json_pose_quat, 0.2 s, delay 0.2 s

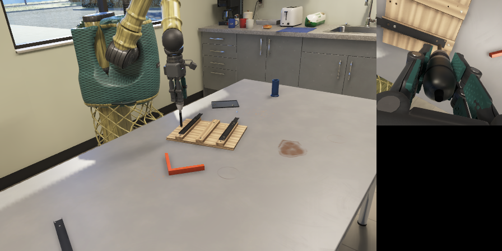R 463 -548 957, 3 1 -100, -18 -98 -2, 33. Base. Camera 776 -1711 1374, -21 88 -42, 98 21 -6
{"arm": {"position": [0.463, -0.548, 0.957], "rotation": [0.007, -0.996, 0.089, -0.014], "gripper": 0.033}, "base": [0.000, 0.000, 0.000]}

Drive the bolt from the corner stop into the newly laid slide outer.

{"arm": {"position": [0.461, -0.537, 0.950], "rotation": [0.008, -0.994, 0.109, -0.014], "gripper": 0.000}}
